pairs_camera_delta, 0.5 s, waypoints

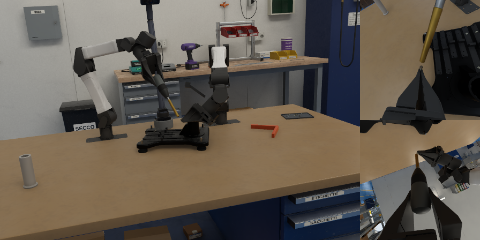R -89 -160 1425, 51 63 -58, 86 -38 34, 37. L 15 -2 1376, -69 72 10, 26 12 96, 1. Camera 1251, -6 -96 -26

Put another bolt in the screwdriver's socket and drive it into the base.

R: position x=+1 y=-1 z=+0 rotation rx=-0.2 ry=+0.3 rz=-0.7 grip=-10 | L: position x=-2 y=-4 z=-1 rotation rx=-0.1 ry=+0.0 rz=+0.0 grip=-1
